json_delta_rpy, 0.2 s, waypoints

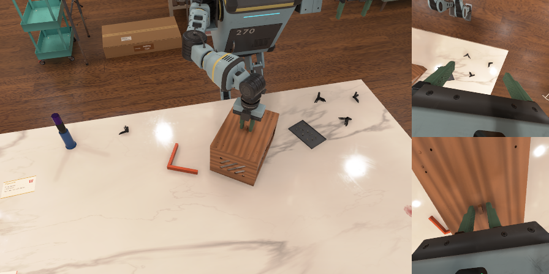R 650 -196 177, 1 0 -100, 59 81 0, 26. L 296 360 400, 0 0 -100, 0 100 0, 110. Base. Camera 1422 -511 1082, -63 12 -76, 20 98 -1

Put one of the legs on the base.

{"right": {"position": {"x": -0.2, "y": -1.0, "z": 4.0}, "rotation": {"roll": 0.0, "pitch": -0.1, "yaw": 0.0}}, "left": {"position": {"x": 0.0, "y": 0.0, "z": -0.1}}, "base": {"forward": 0.1, "left": -0.2, "turn_left": 0.0}}
